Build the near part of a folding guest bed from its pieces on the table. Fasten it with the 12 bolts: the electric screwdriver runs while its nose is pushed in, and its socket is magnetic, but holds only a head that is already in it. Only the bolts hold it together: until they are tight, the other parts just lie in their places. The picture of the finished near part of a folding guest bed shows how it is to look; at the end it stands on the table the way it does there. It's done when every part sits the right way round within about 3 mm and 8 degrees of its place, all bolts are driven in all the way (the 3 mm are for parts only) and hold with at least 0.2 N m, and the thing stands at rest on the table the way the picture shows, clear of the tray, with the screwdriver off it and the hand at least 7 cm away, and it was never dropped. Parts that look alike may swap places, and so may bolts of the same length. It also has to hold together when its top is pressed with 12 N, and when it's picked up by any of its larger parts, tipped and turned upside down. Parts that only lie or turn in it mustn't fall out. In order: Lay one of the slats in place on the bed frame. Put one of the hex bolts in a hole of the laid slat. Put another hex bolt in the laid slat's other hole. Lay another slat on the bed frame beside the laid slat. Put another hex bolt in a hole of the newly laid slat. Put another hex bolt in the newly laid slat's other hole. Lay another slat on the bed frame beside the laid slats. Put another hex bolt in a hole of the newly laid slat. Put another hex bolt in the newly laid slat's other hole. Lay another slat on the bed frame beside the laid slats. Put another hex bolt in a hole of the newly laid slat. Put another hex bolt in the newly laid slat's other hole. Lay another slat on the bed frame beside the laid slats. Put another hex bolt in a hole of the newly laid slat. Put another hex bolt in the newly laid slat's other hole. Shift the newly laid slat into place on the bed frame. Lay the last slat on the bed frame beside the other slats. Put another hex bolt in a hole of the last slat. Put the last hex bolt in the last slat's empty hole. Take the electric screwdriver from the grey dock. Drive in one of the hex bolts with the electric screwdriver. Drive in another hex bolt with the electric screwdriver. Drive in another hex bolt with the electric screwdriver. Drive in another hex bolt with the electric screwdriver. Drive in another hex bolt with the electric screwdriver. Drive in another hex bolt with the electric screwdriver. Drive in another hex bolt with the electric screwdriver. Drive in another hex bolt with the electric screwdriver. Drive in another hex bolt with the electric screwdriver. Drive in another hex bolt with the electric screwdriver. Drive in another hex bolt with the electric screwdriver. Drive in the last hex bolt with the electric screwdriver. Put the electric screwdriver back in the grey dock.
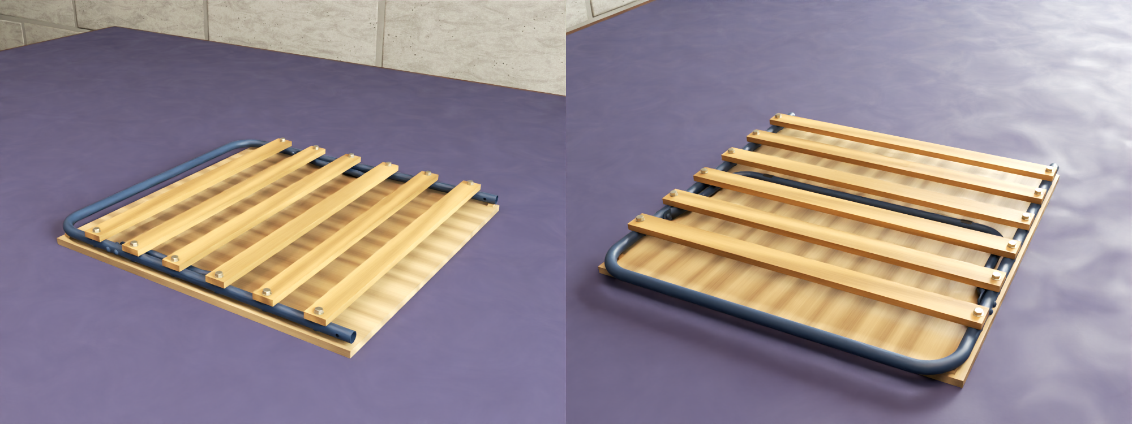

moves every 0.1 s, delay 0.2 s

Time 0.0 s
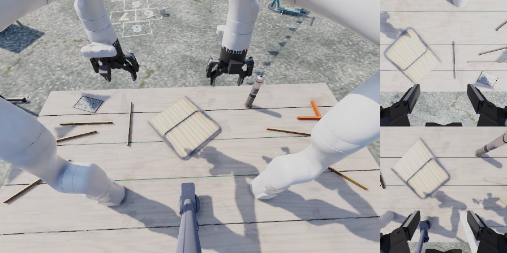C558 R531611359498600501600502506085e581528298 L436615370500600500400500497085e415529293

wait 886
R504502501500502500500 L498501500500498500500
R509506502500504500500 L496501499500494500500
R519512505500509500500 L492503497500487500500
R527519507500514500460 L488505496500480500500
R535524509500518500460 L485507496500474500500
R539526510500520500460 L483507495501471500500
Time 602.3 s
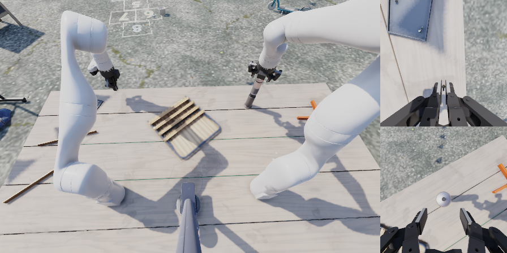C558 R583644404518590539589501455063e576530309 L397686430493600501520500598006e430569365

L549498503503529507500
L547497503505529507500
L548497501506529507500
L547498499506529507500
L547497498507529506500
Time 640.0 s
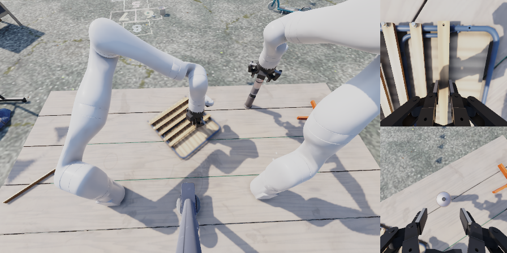C558 R583644404518590539589501455063e575530308 L507696369500600500566500425017e440574367

L499503500
L500502500
hold
hold
hold
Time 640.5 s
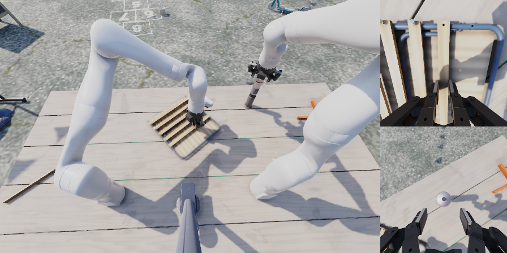C558 R583644404518590539589501455063e575530309 L507697369500600500566500425017e441575367

hold
hold
hold
hold
hold
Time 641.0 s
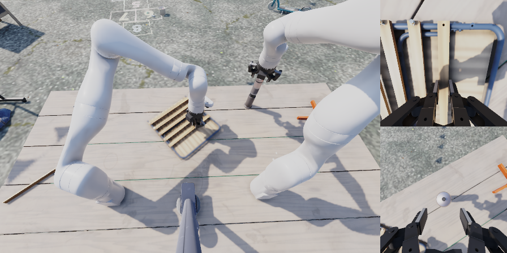C558 R583644404518590539589501455063e575530308 L507697369500600500566500425017e441575367

hold
hold
hold
hold
hold
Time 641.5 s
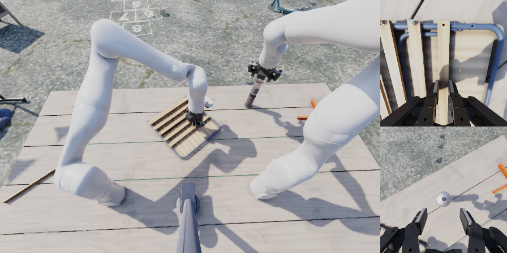C558 R583644404518590539589501455063e575530308 L507697369500600500566500425017e441575367

hold
hold
hold
hold
hold
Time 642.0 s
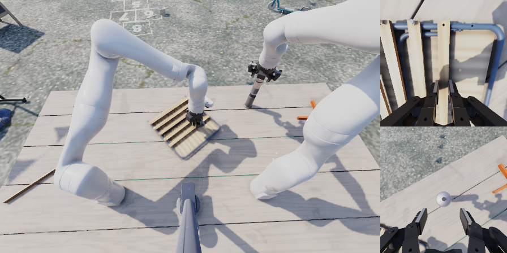C558 R583644404518590539589501455063e575530308 L507697369500600500566500425017e441575367

hold
hold
hold
hold
hold
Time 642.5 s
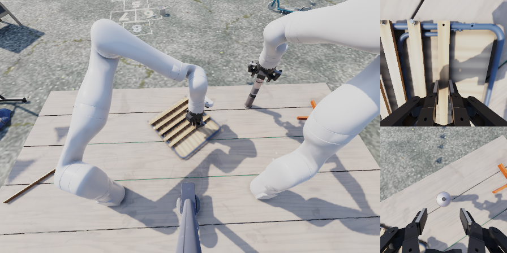C558 R583644404518590539589501455063e575530308 L507697369500600500566500425017e441575367

hold
hold
hold
hold
hold
hold
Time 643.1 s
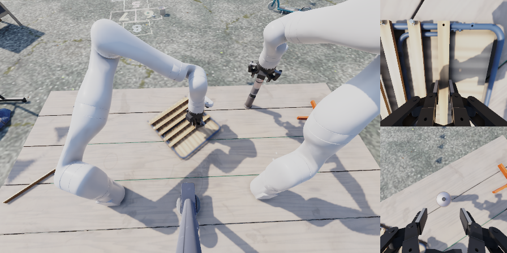C558 R583644404518590539589501455063e575530308 L507697369500600500566500425017e441575367

hold
hold
hold
hold
hold
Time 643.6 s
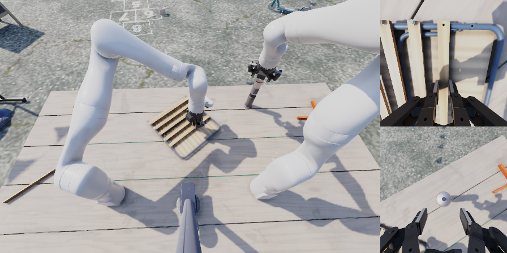C558 R583644404518590539589501455063e575530308 L507697369500600500566500425017e441575367

hold
hold
hold
hold
hold
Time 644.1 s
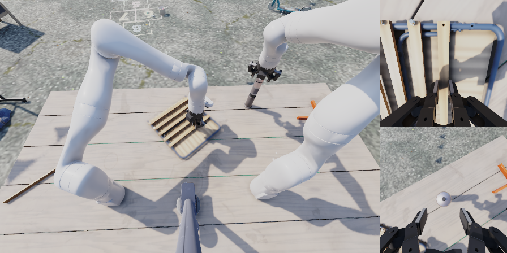C558 R583644404518590539589501455063e575530308 L507697369500600500566500425017e441575367

hold
hold
hold
hold
L500500500500500500514
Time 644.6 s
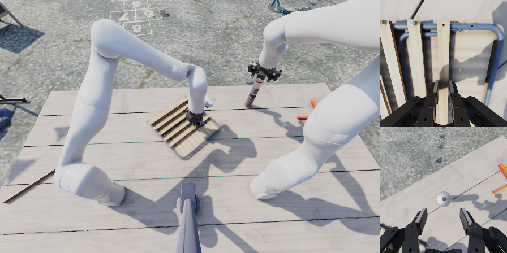C558 R583644404518590539589501455063e575530308 L507697369500600500566500425017e441575367

L500500500500500500508
hold
hold
L500499500
L499494500
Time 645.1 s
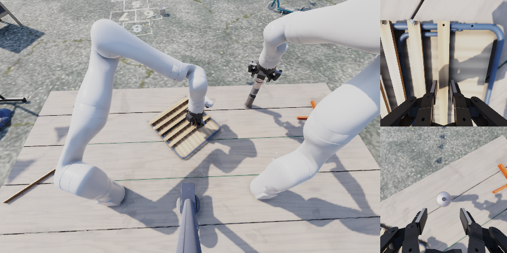C558 R583644404518590539589501455063e575530308 L507698369500600500566500425025e441575367

L497487501
L490482504
L479482506
L466484509500501500500
L456487510499501501485
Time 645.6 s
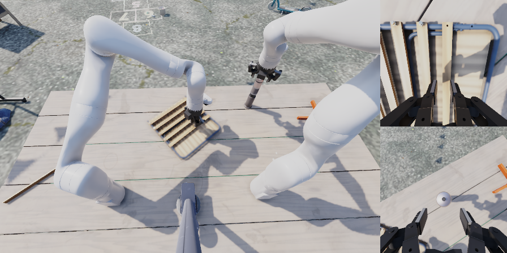C558 R583644404518590539589501455063e575530308 L502691371500600500566500425025e435571365

L450489512499501501500e456489497
L450491511
L449493512499502500500
L448494512499503501500
L447495513e457495492
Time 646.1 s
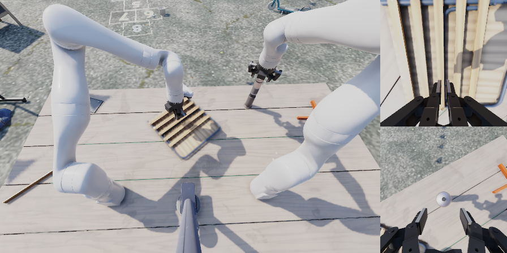C558 R583644404518590539589501455063e575530308 L478685376499600500564500423010e414564362

L447496513499502501500
L446496513499503501500
L447497510499504500500
L447498510500503500500e459500486
L446500511500503501500
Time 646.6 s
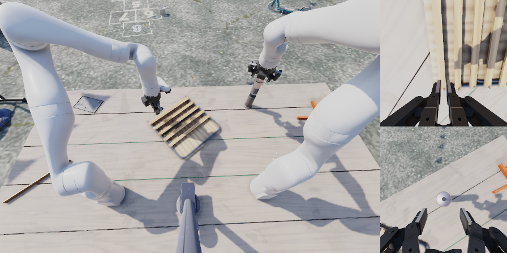C558 R583644404518590539589501455063e575530308 L450683383498600499560500420010e392561356

L447500512499504501500
L447500512499504501500
L447501511499505501500e465507486
L448501510499505501500
L447502510499505501500
